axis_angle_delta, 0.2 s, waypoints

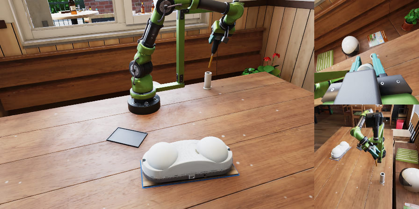R -21 403 295, -71 3 -71, 19 97 -15, 35. Camera 967 -203 556, -84 24 -49, 30 95 -5

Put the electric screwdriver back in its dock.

position: -2.3 0.3 -0.4; rotation: 0.60 0.26 0.76 9.9; gripper: 0.0
